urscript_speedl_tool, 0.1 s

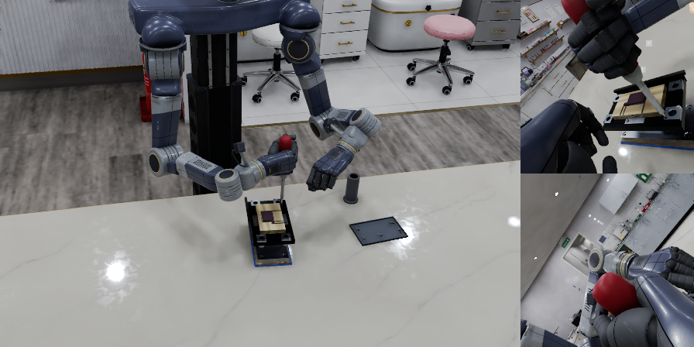R 103 879 1442, 29 -11 95, 95 -8 -30, 0, tips 35 62 103, 20 35 71, 6 36 68, -9 32 63, -22 31 60. L 184 998 1358, -21 96 -20, 69 29 67, 5, tips 18 -32 106, 18 -62 108, 7 -44 74, -10 -41 66, -21 -39 60. Base. Camera 1149, 1 57 82, 100 -2 0

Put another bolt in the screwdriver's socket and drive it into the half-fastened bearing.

speedl(in_tool([-0.010, 0.000, -0.002, 0.00, 0.00, 0.00]), a=5) # right
rq_move(255) # right
set_thumb([0.000, 0.000, 0.000]) # right
set_index([0.000, 0.000, 0.000]) # right
set_middle([0.000, 0.000, 0.000]) # right
set_ring([0.000, 0.000, 0.000]) # right
set_little([0.000, 0.000, 0.000]) # right
speedl(in_tool([0.000, 0.000, 0.000, 0.00, 0.00, 0.00]), a=5) # left
rq_move(241) # left
set_thumb([0.000, 0.000, 0.000]) # left
set_index([0.000, 0.000, 0.000]) # left
set_middle([0.000, 0.000, 0.000]) # left
set_ring([0.000, 0.000, 0.000]) # left
set_little([0.000, 0.000, 0.000]) # left
set_base([0.000, 0.000, 0.00])
